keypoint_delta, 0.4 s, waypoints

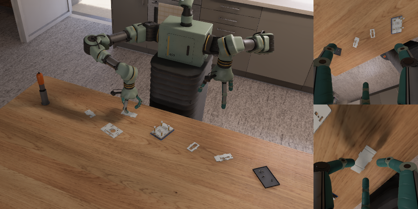R -108 1123 1401, 0 100 0, 31 0 95, 57, tips 0 -37 139, 32 18 138, -32 18 138. L 305 804 1122, 0 100 0, -92 0 39, 142, tips 0 82 147, 71 -41 147, -71 -41 147. Base. Camera 1158, 3 61 79, 100 -4 0

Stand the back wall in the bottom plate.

R500528501502499501500500493t500501499i500500499m500500499 L500500500
